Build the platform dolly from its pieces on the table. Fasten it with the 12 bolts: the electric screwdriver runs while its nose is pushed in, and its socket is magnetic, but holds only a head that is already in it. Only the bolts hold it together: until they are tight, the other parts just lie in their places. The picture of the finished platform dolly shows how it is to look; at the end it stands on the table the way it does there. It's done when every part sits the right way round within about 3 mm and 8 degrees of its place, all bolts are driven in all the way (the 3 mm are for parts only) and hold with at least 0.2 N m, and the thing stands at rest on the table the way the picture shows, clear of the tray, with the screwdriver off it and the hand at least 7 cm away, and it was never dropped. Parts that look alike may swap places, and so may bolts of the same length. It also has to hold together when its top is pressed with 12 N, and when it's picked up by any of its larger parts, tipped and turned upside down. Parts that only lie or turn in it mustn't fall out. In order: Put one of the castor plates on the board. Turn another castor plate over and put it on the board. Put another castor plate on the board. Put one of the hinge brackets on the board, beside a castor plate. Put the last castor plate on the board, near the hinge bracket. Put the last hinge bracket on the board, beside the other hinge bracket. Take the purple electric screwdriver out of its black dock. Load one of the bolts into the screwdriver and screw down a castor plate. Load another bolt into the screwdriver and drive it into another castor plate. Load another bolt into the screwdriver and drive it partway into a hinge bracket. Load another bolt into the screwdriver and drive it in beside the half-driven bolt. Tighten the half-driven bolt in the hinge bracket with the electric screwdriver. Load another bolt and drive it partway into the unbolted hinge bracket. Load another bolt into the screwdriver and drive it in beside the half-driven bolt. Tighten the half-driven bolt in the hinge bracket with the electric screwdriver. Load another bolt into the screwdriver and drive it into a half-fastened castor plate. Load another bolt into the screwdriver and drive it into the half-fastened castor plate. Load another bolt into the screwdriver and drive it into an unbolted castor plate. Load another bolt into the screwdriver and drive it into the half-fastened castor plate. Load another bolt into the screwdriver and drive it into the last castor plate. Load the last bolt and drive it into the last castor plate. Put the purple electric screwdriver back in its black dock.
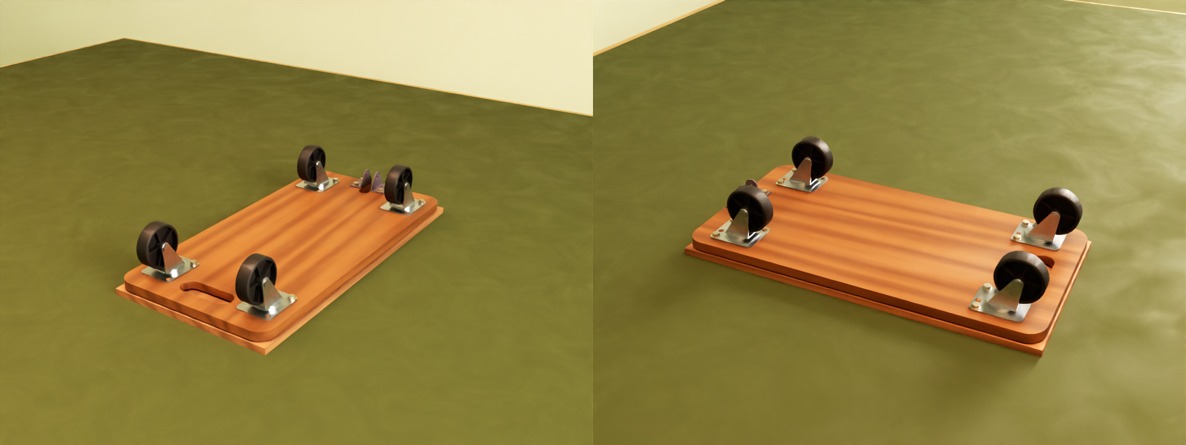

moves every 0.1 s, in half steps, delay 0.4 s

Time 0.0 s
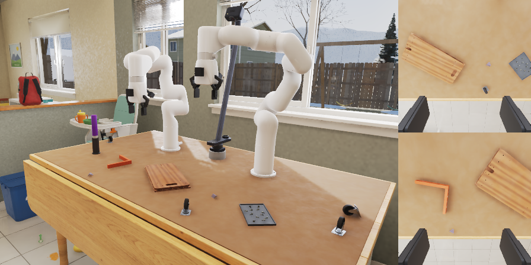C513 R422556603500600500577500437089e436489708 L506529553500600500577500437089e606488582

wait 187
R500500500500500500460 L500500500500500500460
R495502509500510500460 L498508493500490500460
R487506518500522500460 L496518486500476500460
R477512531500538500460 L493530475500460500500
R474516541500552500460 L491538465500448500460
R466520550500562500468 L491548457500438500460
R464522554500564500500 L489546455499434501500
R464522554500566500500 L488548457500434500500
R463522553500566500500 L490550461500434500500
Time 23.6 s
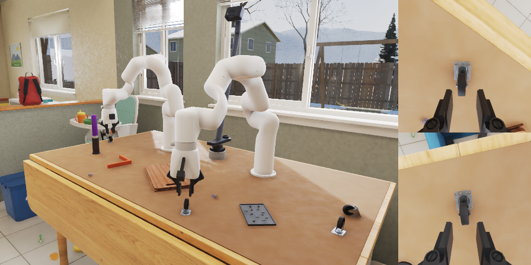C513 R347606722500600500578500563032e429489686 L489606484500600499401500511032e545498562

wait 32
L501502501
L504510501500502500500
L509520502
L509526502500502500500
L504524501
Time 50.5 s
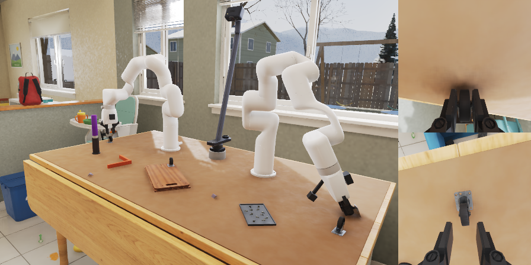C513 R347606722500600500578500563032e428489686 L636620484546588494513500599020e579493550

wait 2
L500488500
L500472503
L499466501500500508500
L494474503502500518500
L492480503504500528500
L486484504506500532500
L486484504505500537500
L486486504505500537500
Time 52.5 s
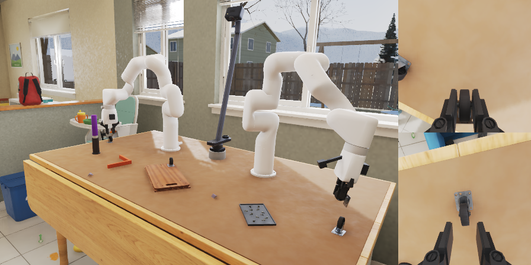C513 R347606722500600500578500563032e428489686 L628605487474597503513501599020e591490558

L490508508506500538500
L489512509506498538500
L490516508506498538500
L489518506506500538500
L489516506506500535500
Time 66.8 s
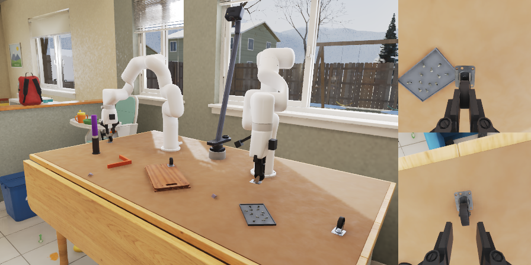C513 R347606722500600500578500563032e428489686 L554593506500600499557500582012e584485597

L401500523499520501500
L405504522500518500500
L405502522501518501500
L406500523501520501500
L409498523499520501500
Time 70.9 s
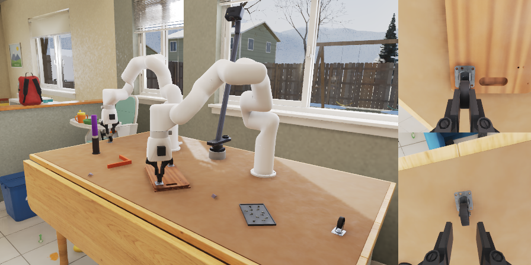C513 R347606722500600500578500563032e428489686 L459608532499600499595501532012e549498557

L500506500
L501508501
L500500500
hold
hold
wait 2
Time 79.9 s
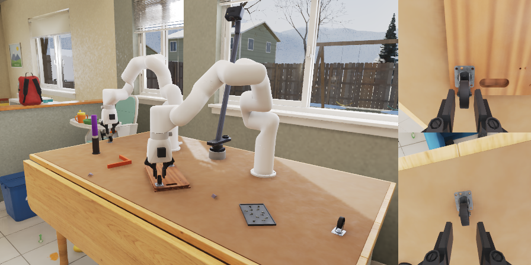C513 R347606722500600500578500563032e428489686 L460608532500600500595501532026e550497558

L576488467501472499500
L593504457501466499500
L591504456500466500500
L590506455500466500500
L592504449500466500500
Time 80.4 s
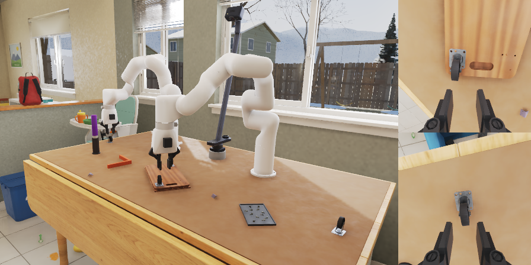C513 R347606722500600500578500563032e428489686 L470599527500600499590501544032e558491563

L591502450500466500500
L591502453500464500500
L589506459501464499500
L589508459501466499500
L591508459500466500500
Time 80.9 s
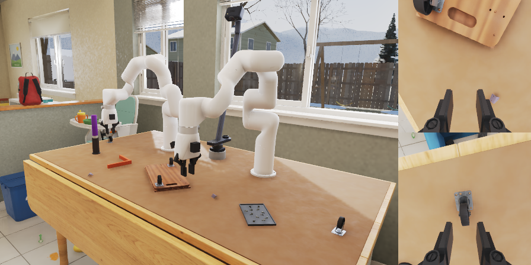C513 R347606722500600500578500563032e428489686 L495600514499600499571501571032e568487571

L593506457500464500500
L593502457500466500500
L594500459500466500500
L594498459500466500500
L598500457500464500500
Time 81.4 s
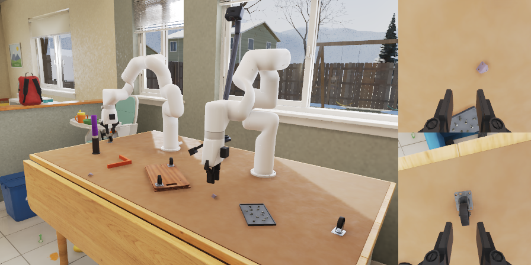C513 R347606722500600500578500563032e428489686 L520601502500600499543501590032e574485574

L594500456500464500500
L593502454500464500500
L590500455499466499500
L593498452499466499500
L593502454500464500500
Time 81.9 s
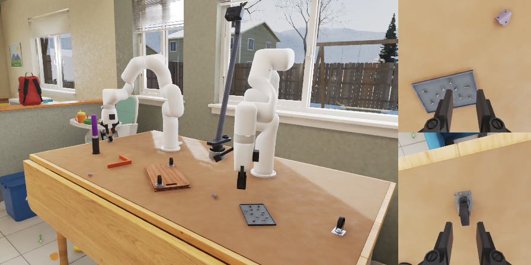C513 R347606722500600500578500563032e428489686 L546601490499600500511500599032e578485575

L589506462501466499500
L593506460501466499500
L595504454500464500500
L598506454500464500500
L595508454499466499500
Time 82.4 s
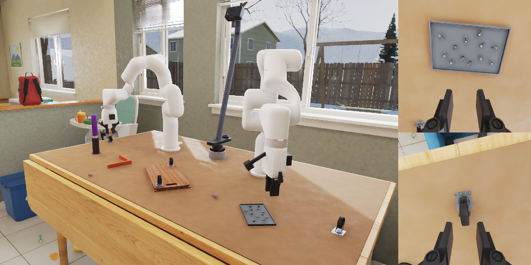C513 R347606722500600500578500563032e428489686 L571602478500600500478500598032e580486568

L595510454499466499500
L597512456500466500500
L591512459500466500500
L576508464499470499500
L554504470499478499500
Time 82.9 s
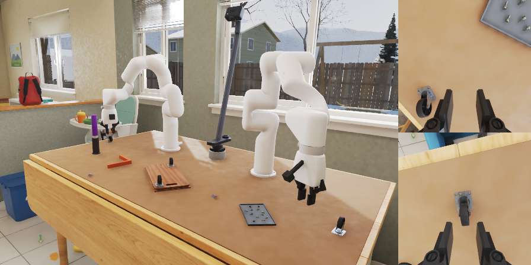C513 R347606722500600500578500563032e428489686 L597604466500600500448500585032e583490557

L543502480500484500500
L521502489
hold
hold
hold
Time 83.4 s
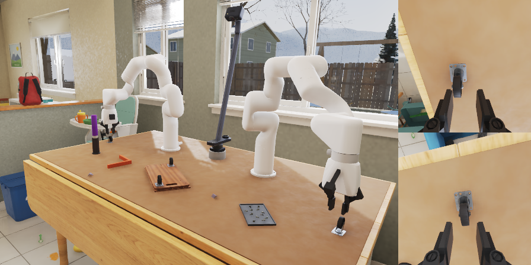C513 R347606722500600500578500563032e428489686 L616606457500600500428500570032e587495546

L500500500
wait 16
L501502501
L503512503
L506522505
L504526504
L503524500
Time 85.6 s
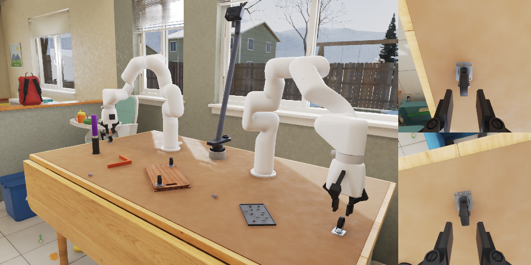C513 R347606722500600500578500563032e428489686 L616606457500600500428500570032e587495546

L500522500
L501518501
L500510500
hold
hold
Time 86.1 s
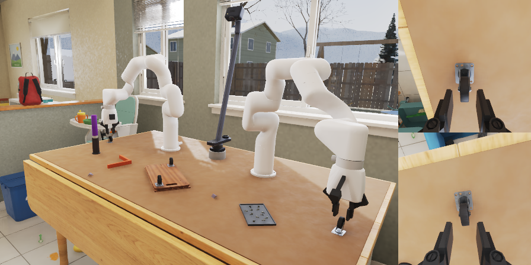C513 R347606722500600500578500563032e428489686 L617612457500600500428500570032e588497543

hold
L500500500500500500468
hold
hold
hold
hold
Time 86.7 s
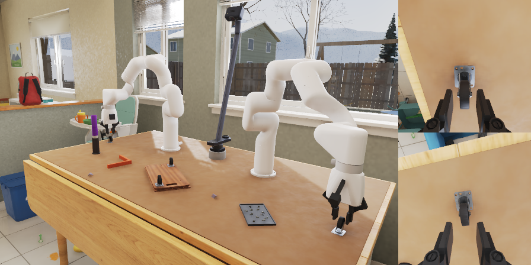C513 R347606722500600500578500563032e428489686 L618614457500600500428500570032e588498543

hold
hold
hold
hold
hold
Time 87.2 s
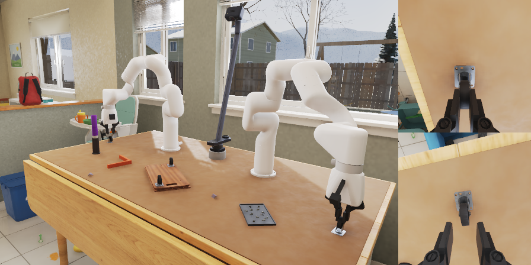C513 R347606722500600500578500563032e428489686 L618614457500600500428500569012e588498543

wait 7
L500490500
L500470500
L494452503500504500500
L481446512500510500500
L459452527500518500500
L435460541500528500500
L420470549500536500500
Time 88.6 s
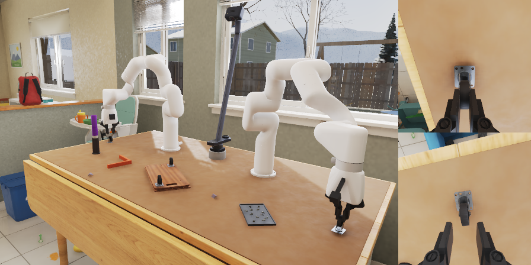C513 R347606722500600500578500563032e428489686 L617609457500600500428500570012e588496546

L413474551503538500500
L416476551503538500500
L412478552500540500500
L411484557500540500500
L406486556501540501500
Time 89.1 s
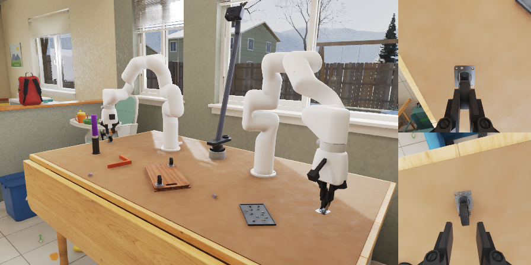C513 R347606722500600500578500563032e429489686 L602598467500600499447501585012e584488562

L405492557503540500500
L409498555500538500500
L406500556500540500500
L409498555501540501500
L409496555501540501500
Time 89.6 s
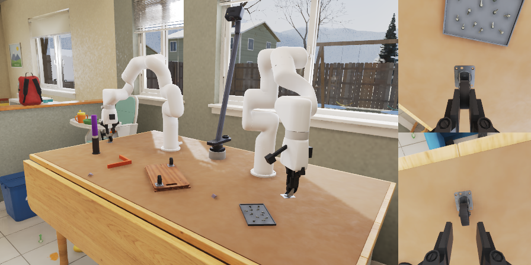C513 R347606722500600500578500563032e428489686 L577594482500600500482500598012e582484578

L411500560501540501500
L411502560500538500500e496502529
L412500555500538500500
L409498553500540500500
L410500551501540501500
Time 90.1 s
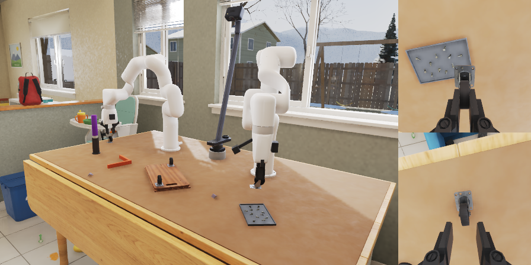C513 R347606722500600500578500563032e428489686 L552593497500600500520500598012e582484588

L405498551501540501500
L408498551500538500500
L407500558500540500500
L410502561500540500500
L412504558501540501500
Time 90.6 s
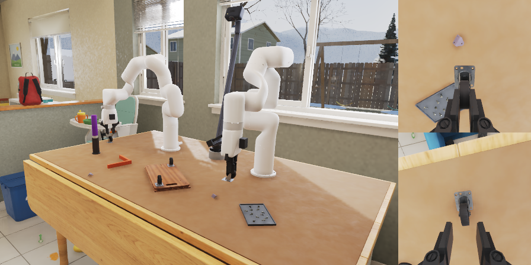C513 R347606722500600500578500563032e428489686 L528593512500600499555500584012e581484590

L409502555501540501500
L409502550501540501500
L413504545500538500500
L427514539499532501500
L452532526499520501500
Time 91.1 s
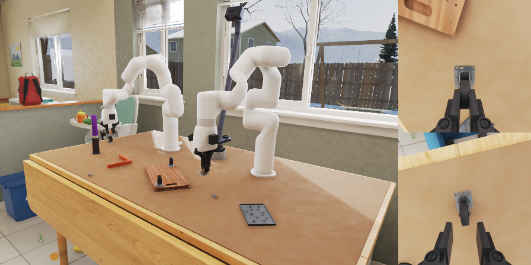C513 R347606722500600500578500563032e428489686 L503594528500600500582500558012e576484585

L475544515501510501500
L489542509
L497530503
hold
L501502499
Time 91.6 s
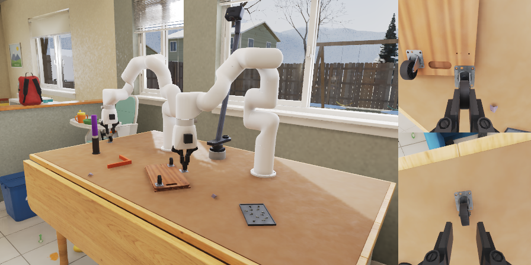C513 R347606722500600500578500563032e428489686 L484599538501600500594499533012e567486576

L499498499
hold
hold
hold
hold
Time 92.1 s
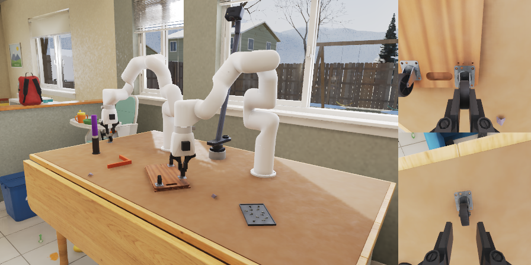C513 R347606722500600500578500563032e428489686 L483604539500600500595500532012e566487574

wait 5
L500502500
L500506500
L501512501
L501512501
L500510503
L500510503
L501510501
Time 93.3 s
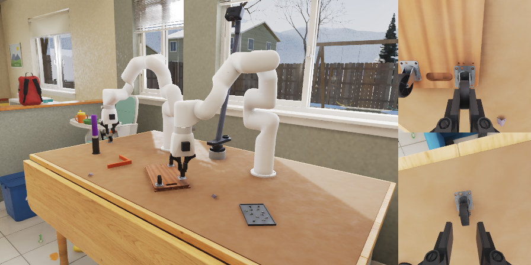C513 R347606722500600500578500563032e428489686 L483605539500600500595500532012e565487573

L500510500
L500510500
L501508501
L500504500
L500504500
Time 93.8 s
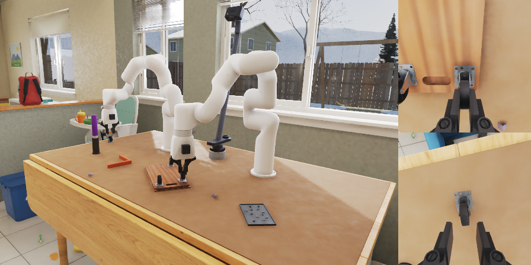C513 R347606722500600500578500563032e428489686 L483608540500600500595500532012e564487572

L500504500
L500504500
hold
L500500500
hold
